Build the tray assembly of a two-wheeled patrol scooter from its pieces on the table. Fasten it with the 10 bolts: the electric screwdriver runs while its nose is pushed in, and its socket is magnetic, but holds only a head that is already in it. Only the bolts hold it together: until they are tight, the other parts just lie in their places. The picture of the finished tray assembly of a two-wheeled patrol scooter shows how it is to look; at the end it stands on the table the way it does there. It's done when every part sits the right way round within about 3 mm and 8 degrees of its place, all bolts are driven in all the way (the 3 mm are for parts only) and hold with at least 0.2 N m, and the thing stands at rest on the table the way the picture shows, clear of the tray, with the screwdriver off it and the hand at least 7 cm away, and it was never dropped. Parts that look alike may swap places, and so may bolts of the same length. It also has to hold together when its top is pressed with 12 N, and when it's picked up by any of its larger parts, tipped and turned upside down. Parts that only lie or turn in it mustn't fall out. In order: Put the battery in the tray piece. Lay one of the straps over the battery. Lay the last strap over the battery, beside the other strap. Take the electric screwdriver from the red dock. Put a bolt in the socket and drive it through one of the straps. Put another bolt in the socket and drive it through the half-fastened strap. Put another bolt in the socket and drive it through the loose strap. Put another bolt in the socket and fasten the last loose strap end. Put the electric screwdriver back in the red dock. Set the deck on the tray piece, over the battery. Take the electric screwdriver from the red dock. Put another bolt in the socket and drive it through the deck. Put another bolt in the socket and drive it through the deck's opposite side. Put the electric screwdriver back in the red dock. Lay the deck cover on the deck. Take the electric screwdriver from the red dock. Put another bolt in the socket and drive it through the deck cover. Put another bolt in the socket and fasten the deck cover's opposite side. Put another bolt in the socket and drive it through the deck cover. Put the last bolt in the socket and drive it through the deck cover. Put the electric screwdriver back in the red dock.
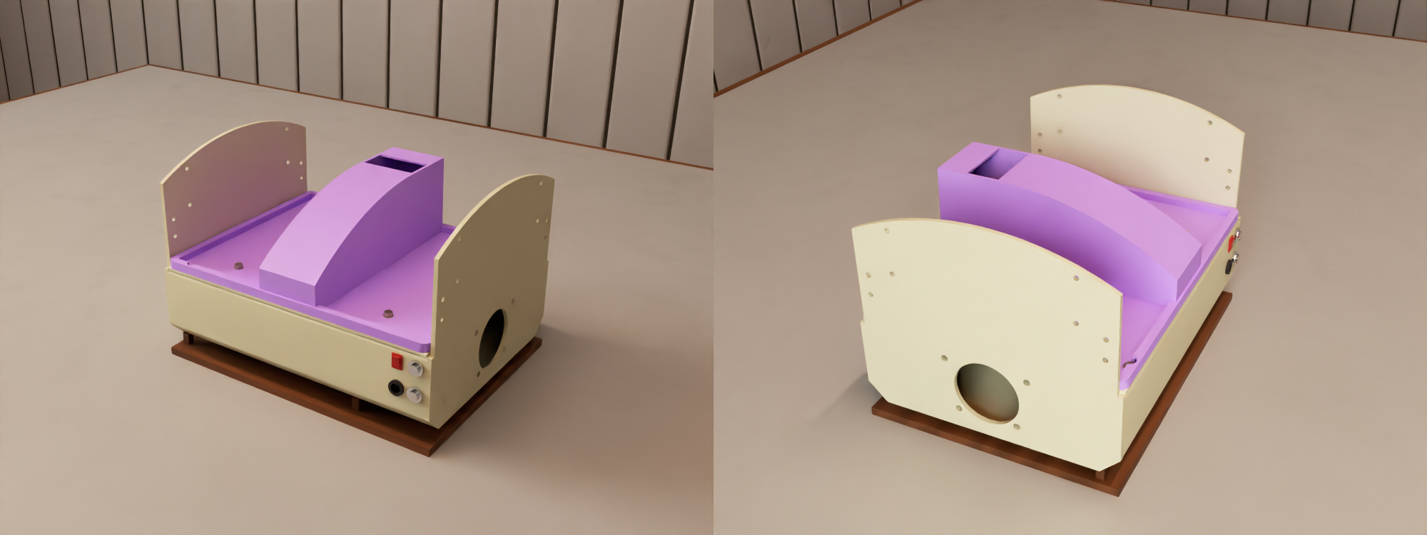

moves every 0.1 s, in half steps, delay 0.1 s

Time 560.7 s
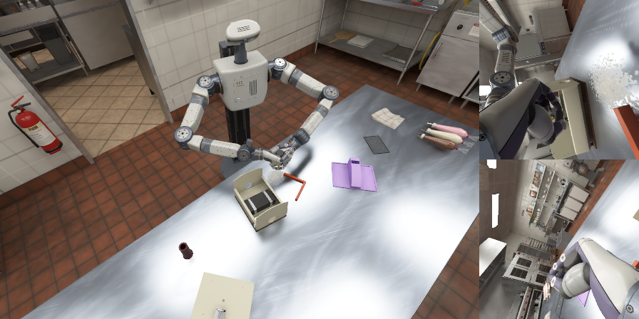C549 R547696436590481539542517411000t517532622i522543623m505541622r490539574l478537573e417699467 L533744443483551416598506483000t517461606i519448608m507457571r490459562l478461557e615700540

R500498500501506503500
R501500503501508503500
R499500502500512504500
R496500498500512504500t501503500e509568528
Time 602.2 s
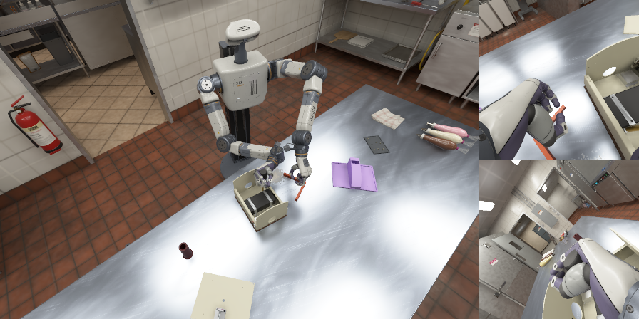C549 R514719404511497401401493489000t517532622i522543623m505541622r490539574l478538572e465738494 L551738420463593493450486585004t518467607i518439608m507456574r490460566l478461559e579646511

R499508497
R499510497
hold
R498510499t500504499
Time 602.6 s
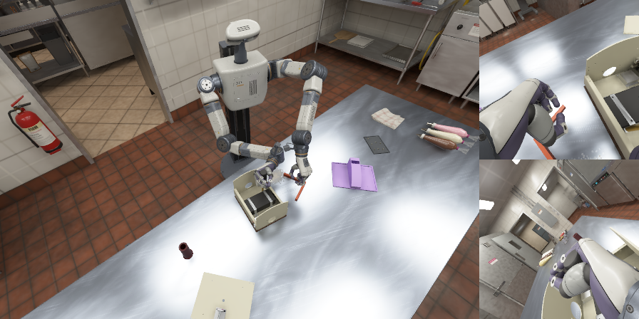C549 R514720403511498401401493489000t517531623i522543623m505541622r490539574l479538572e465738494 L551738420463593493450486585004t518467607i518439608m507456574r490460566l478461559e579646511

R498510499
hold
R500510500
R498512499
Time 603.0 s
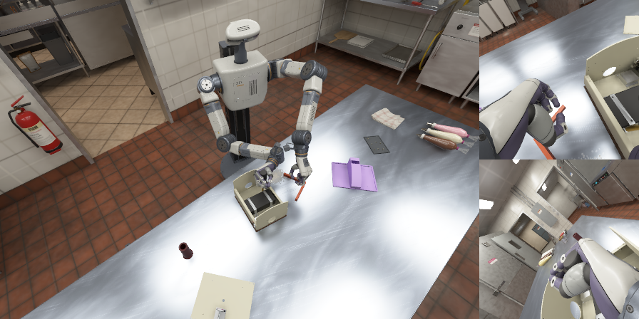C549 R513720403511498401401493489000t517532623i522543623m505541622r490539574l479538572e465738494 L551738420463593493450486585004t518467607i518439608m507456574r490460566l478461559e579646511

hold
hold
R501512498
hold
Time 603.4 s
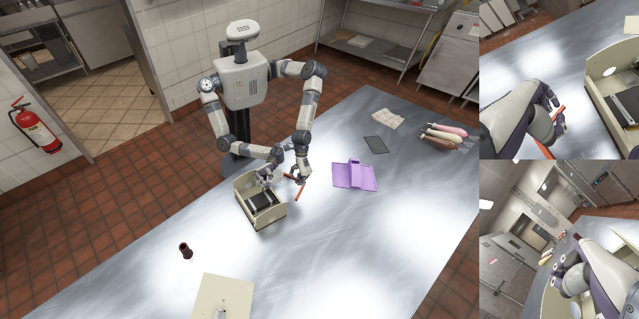C549 R513720403511498401401494489000t517532623i522543623m505541622r490539574l479538572e465738494 L551738420463593493450486585004t518467607i518439608m507456574r490460566l478461559e579646511

R498510499
hold
hold
R498510499
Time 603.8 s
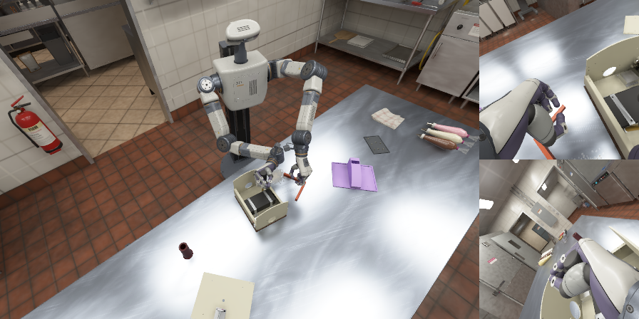C549 R514721403512498401401493489000t517532623i522543623m505541622r490539574l479538572e465738494 L551738420463593493450486585004t518467607i518439608m507456574r490460566l478461559e579646511

hold
R500510500
hold
hold
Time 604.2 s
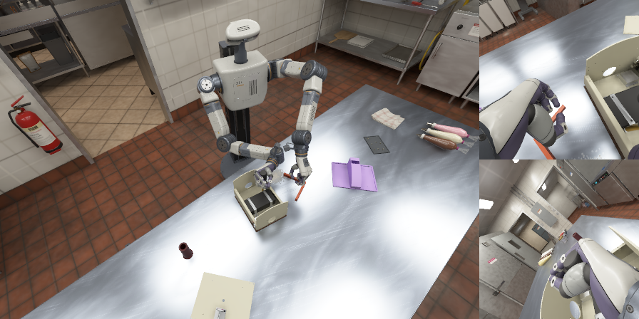C549 R514721403511498401401494489000t517532623i522543623m505541622r490539574l479538572e465738494 L551738420463593493450486585004t518467607i518439608m507456574r490460566l478461559e579646511

hold
R500508500
hold
R500510500
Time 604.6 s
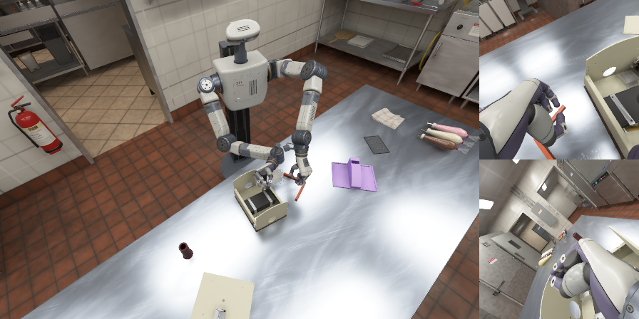C549 R514721403511498401401493489000t517532623i522543623m505541622r490539574l479538572e465738494 L551738420463593493450486585004t518467607i518439608m507456574r490460566l478461559e579646511

hold
hold
hold
hold
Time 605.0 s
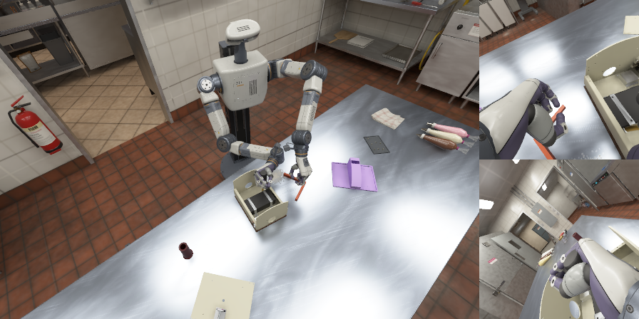C549 R514721403511498401401493489000t517532623i522543623m505541622r490539574l479538572e465738494 L551738420463593493450486585004t518467607i518439608m507456574r490460566l478461559e579646511

hold
R498510499
hold
R498510499
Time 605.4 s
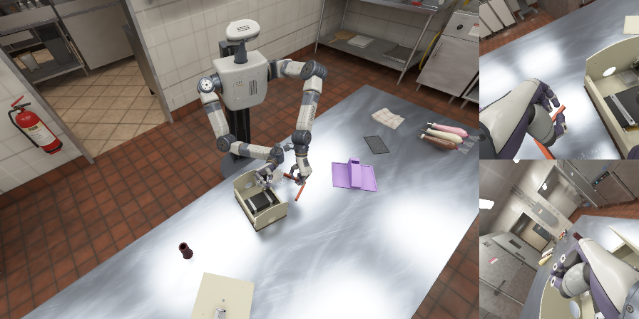C549 R514721403512498401401493488000t517532623i522543623m505541622r490539574l479538572e465738494 L551738420463593493450486585004t518467607i518439608m507456574r490460566l478461559e579646511

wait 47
Rt499503499
hold
R498506499
R499500502
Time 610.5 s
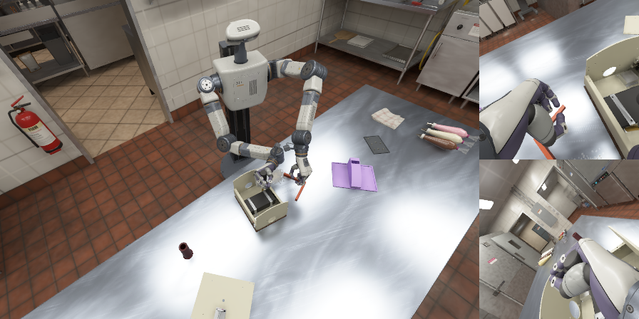C549 R514721403511498401401493489000t517532622i522543623m505541622r490539574l479538572e465738494 L551738420463593493450486585004t518467607i518439608m507456574r490460566l478461559e579646511

R499494502t500503500
R498490504
R500486504
R501480503t501504499
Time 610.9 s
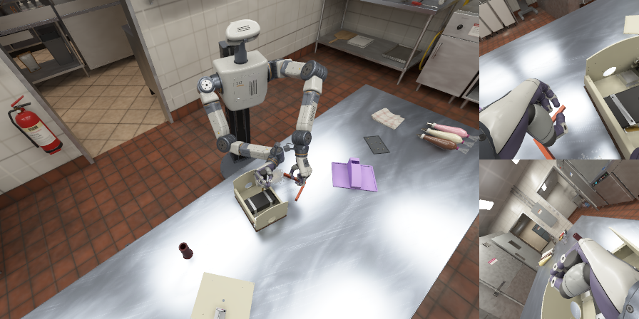C549 R513720404511498401401494489000t517531623i522543623m505541622r490539574l479537572e465739494 L551738420463593493450486585004t518467607i518439608m507456574r490460566l478461559e579646511

R501474503
R499480502
R499488502
hold
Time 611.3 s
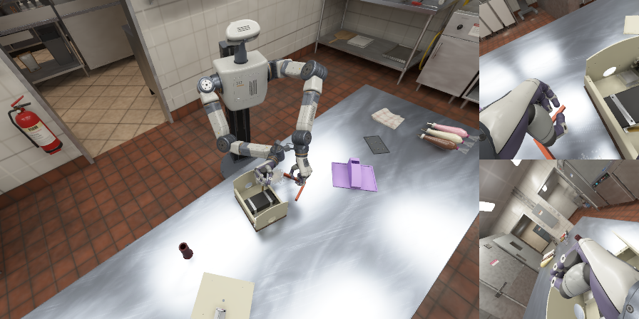C549 R514716404511497401401493489000t517532622i522543623m505541622r490539574l478537572e465738494 L551738420463593493450486585004t518467607i518439608m507456574r490460566l478461559e579646511

hold
hold
hold
hold
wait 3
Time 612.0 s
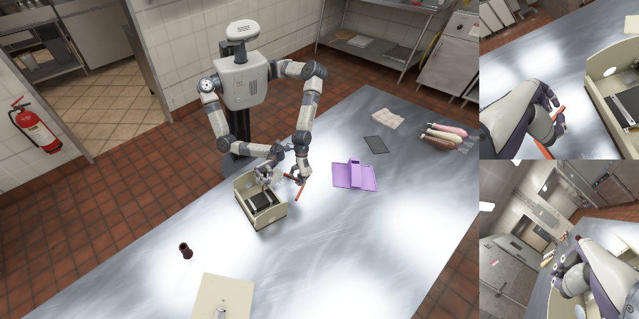C549 R513716404511497401401493489000t517531623i522543623m505541622r490539574l478537572e465738494 L551738420463593493450486585004t518467607i518439608m507456574r490460566l478461559e579646511

hold
hold
hold
hold
Rt501503500
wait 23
Rt501504499
hold
hold
hold
hold
hold
hold
hold
hold
hold
hold
hold
hold
hold
hold
hold
hold
hold
hold
hold
hold
hold
hold
L500494500e507502503
L498488499
L500476500e518500509
L500464500e527498513
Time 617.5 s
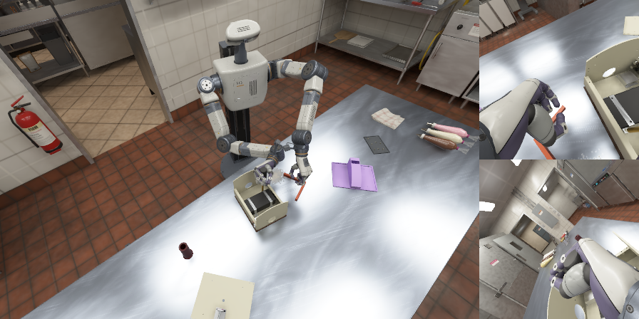C549 R514716404511497401401493489000t517531622i522543623m505541622r490539574l478537572e465738494 L551736420463593493450486585004t518467607i518439608m507456574r490460566l478461559e580646511

L499450502e532496517
L500436504e534494522
L500428504e535496523
L499426502e528498520
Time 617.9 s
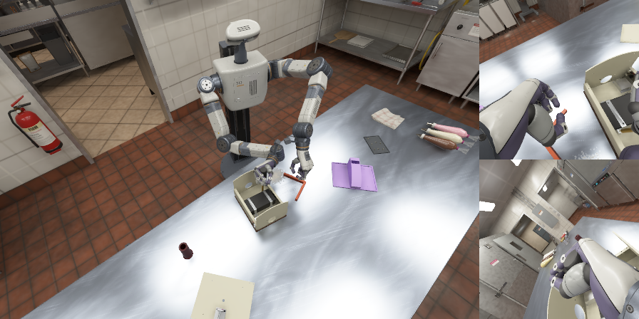C549 R513716404511497401401493489000t517531622i522543623m505541622r490539574l478537572e465738494 L551722420463593493450486585004t518467607i518439608m507456574r490460566l478461559e588645516

L498434499
L496448498
L496462498
L500474500
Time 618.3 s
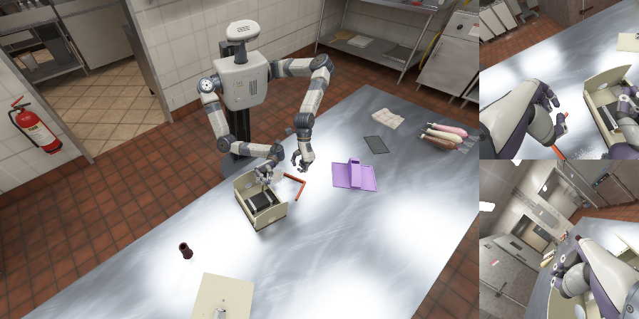C549 R513716404511497401401493489000t517531622i522543623m505541622r490539574l478537572e465738493 L550711420463593493450486585004t518467607i518439608m507456574r490460566l478461559e590643518

L502486501
hold
hold
hold
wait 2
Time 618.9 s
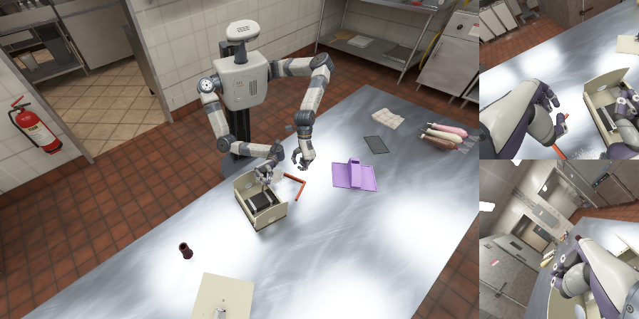C549 R513716404511497401401493489000t517531622i522543623m505541622r490539574l478537572e465738493 L550709420463593493450486585004t518467607i518439608m507456574r490460566l478461559e590642519

hold
L498500499499498506500
L495500497499492515500
L494498493498486528500
L496494489496480540500
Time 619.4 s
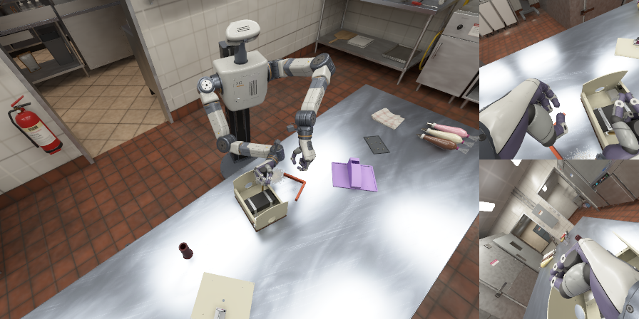C549 R513716404511497401401493489000t517531622i522543623m505541622r490539574l478537572e465738493 L549709420456590491448482583004t518467607i518439608m507456574r490460566l478461559e591643519

L501490483497474554500e531528510
L508484477497466567500
L522474473497458576500
L544466468497450587500e549552523
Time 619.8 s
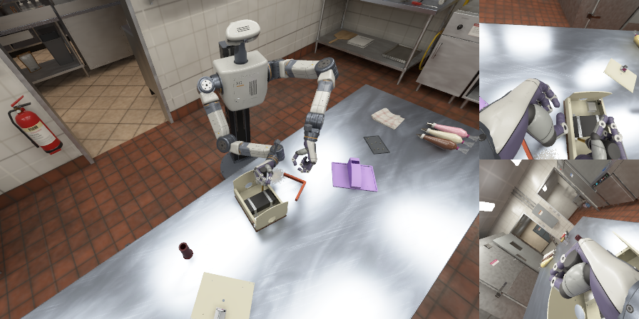C549 R513716404511497401401493489000t517531622i522543623m505541622r490539574l478537572e465738493 L550704414423557473443456569004t518467607i518439608m507456574r490460566l478461559e600652522

L573458462494442597500
L608450463494436603500
L645448469494430612500e552564544
Re495498496 L684446476489424621500
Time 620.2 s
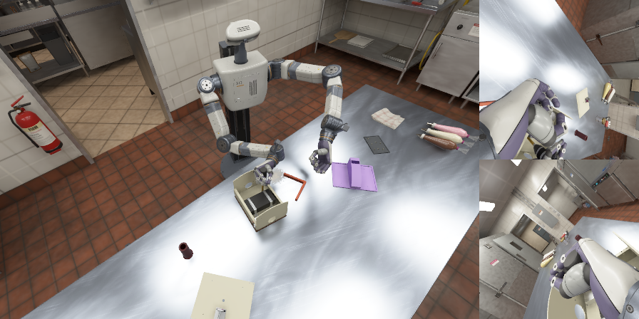C549 R513716404511497401401493489000t517531622i522543623m505541622r490539574l478537572e465738494 L567693405421501438460423550004t518467607i518439608m507456574r490460566l478461559e608662527

L714444492485420626500
L737444514479418629500
L742444536473422633500
L718444549466432628500
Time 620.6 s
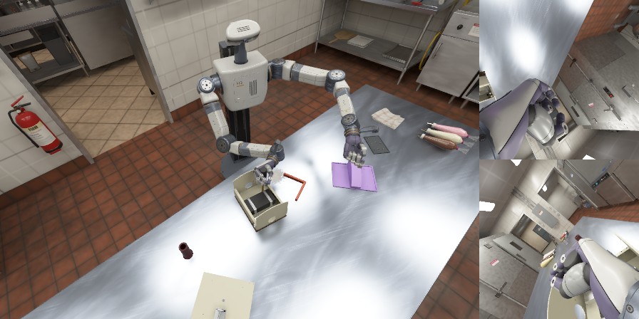C549 R513716404511497401401493489000t517531622i522543623m505541622r490539574l478537572e465738493 L618679404498448415513415551004t518467607i518439608m507456574r490460566l478461559e618674538

L685448558461440621500
L654456562458448613500e508536517
Re499500502 L636470568457454610500
L622492570456460608500e501528512
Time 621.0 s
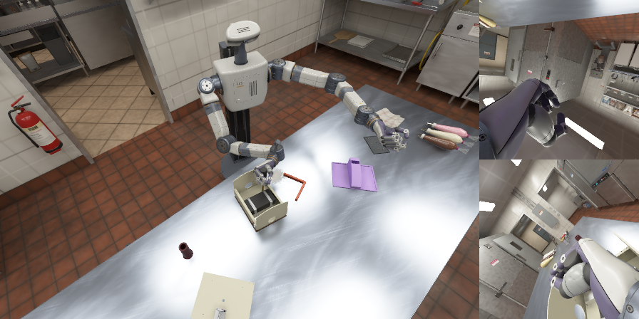C549 R513716404511497401401493489000t517531622i522543623m505541622r490539574l478537572e465739493 L660670418575462445542463583004t518467607i518439608m507456574r490460566l478461559e621682544

L610506576457462606500e499530511
L594530577460464603500
L577536572463468598500e501524512
L559542567463472593500
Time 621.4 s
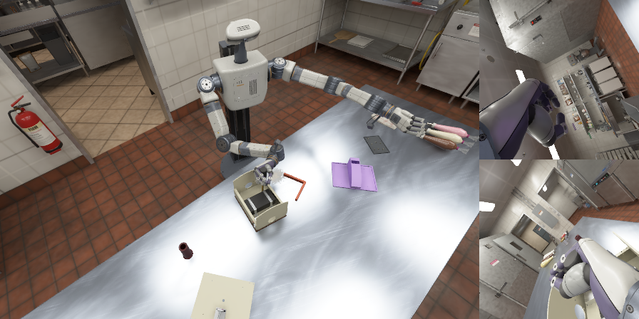C549 R514716404511497401401493489000t517531622i522543623m505541622r490539574l478537572e465737493 L684675435594520473523519595004t518467607i518439608m507456574r490460566l478461559e622687547

Rt500503499 L544546562464474591500e501522512
L531542557467476584500
L518542551471480579500e502516510
L512536545473482571500
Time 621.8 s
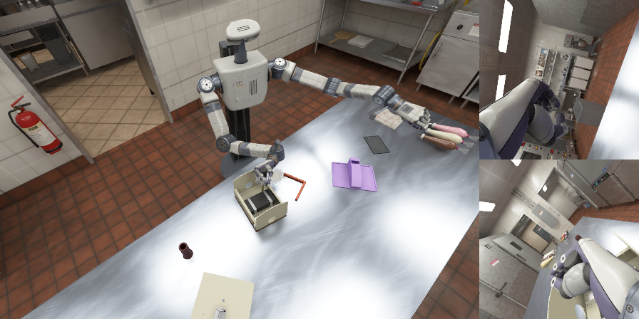C549 R513716404511497401401493489000t517531622i522543623m505541622r490539574l478537572e465737493 L691687448567571476482546587004t518467607i518439608m507456574r490460566l478461559e623692550

L504528539476486564500
L499522535480488557500e500512509
L497516530481490549500
L496514522486492540500
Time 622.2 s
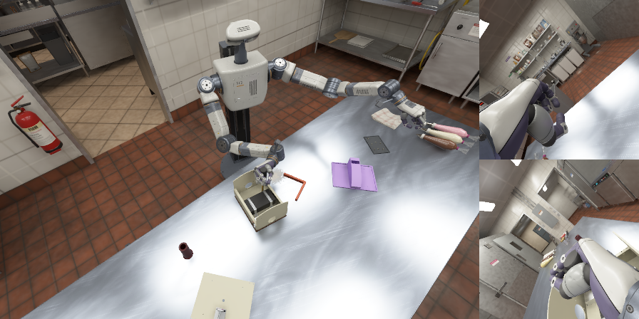C549 R513716404511497401401493489000t517531622i522543623m505541622r490539574l478537572e465738493 L690694456531589467452545575004t518467607i518439608m507456574r490460566l478461559e623695553

L498508519490494531500
L496504514492498523500
L497502507493498514500
Rt501503500i499496498 L498500504
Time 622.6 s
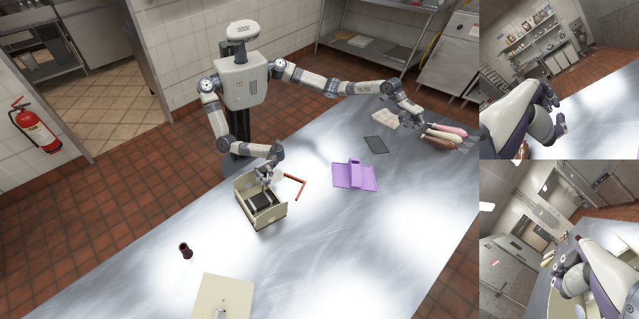C549 R513716404511497401401493489000t517531622i522543623m505541622r490539574l478537572e465738493 L689695459513591460440539570004t518467607i518439608m507456574r490460566l478461559e623696555

hold
hold
hold
Ri499498499
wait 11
L501502503
R500496500 L502508505502500501500
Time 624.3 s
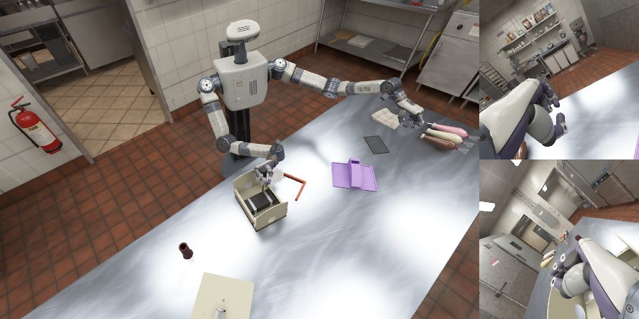C549 R513716404511497401401493489000t517531623i522543623m505541622r490539574l478537572e465738493 L689695460512591460439539569004t518467607i518439608m507456574r490460566l478461559e624696555

R500492500 L504516511504498502500
R499488502 L506530516507496503500
R501484503 L509542522509496504500
R500480500t501504499 L512560532511494505500
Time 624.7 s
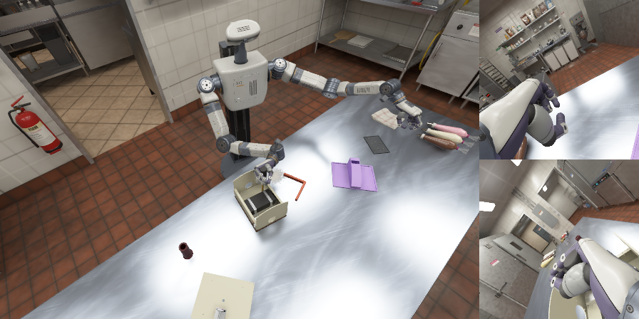C549 R513714404511497401401493489000t517531623i522543623m505541622r490539574l478537572e465738493 L690700462511593464437535570004t518467607i518439608m507456574r490460566l478461559e624697556

R500478500 L510574540514494507500
R499476502 L510580544517492506500
R499474502 L510580544517492506500
R499474502 L514584546516492508500
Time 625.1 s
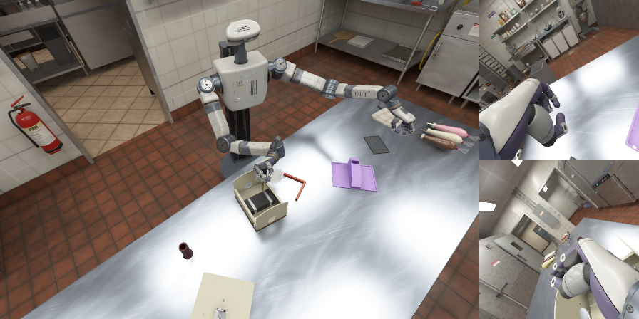C549 R513709404511497401401493489000t517531622i522543623m505541622r490539574l478537572e465736492 L692719472508597476432523569004t518467607i518439608m507456574r490460566l478461559e624703563

R500476500 L515586547516492508500
R500482500 L514584544516492508500
R500484500 L513582544517492506500
R499488502 L514582544515492505500
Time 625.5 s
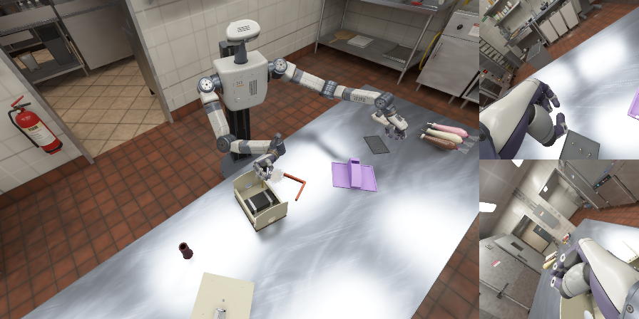C549 R513705404511497401401493489000t517531622i522543623m505541622r490539574l478537572e466736491 L695735482504599487427512567004t518467607i518439608m507456574r490460566l478461559e624706566

L515580543515492505500
R501496503 L512574535513494506500
L509564524509496504500
R500498500 L503552517507496503500
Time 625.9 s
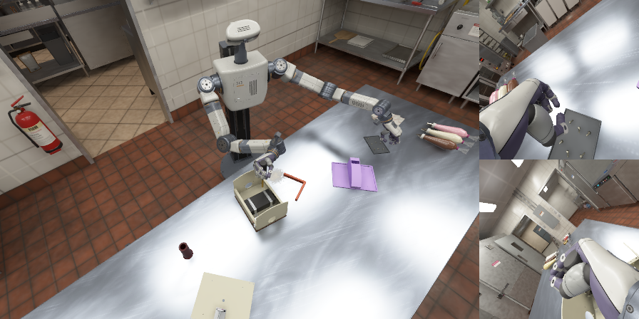C549 R513704405511497401401493489000t517531622i522543623m505541622r490539574l478537572e466735491 L698752490501600497424502564004t518467607i518439608m507456574r490460566l478461559e623709567

L503538512
L501524507
L499514502
hold
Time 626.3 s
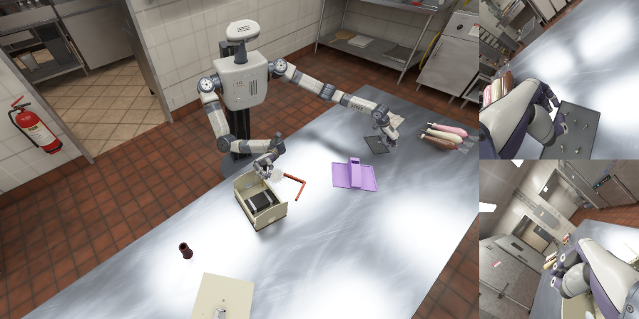C549 R513704405511497401401493489000t517531622i522543623m505541622r490539574l478537572e466735491 L698760492499600500423500563004t518467607i518439608m507456574r490460566l478461559e622711566

hold
hold
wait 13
L500504500
L499508502
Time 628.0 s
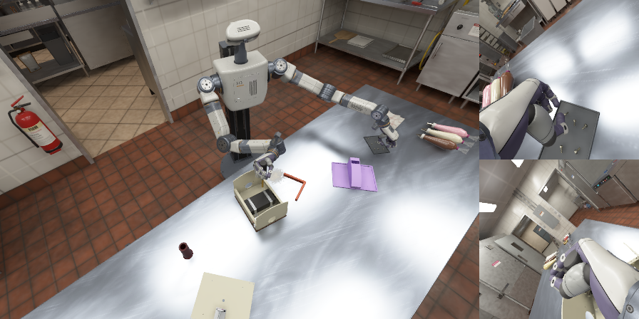C549 R513704405511497401401493489000t517531622i522543623m505541622r490539574l478537572e466735491 L698760492500600500423500563004t518467607i518439608m507456574r490460566l478461559e621711566

L499516502503498499500
L502524501503496499500
L503526499
L500524500
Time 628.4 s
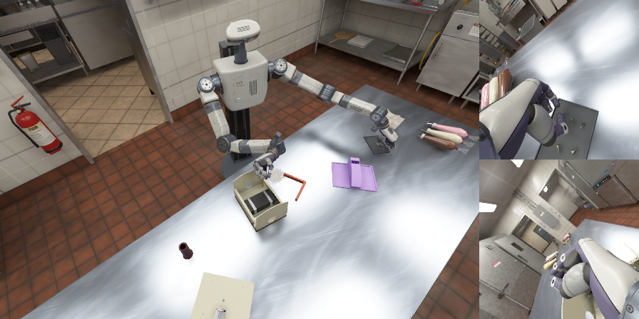C549 R513704405511497401401493489000t517531622i522543623m505541622r490539574l478537572e466735491 L698764492500600501422499562004t518467607i518439608m507456574r490460566l478461559e620712564

L498520499
L498516499
L500510500
L500506500
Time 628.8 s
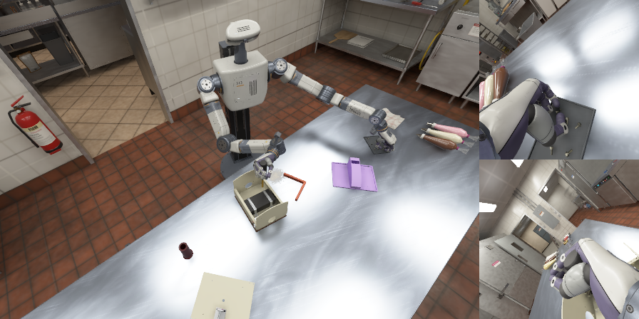C549 R513704405511497401401493489000t517531622i522543623m505541622r490539574l478537572e466735491 L698768492500600501422499562004t518467607i518439608m507456574r490460566l478461559e620713563

hold
Rt500504499
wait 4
Rt501503500
Li500500501
hold
Lt500499500i500501501
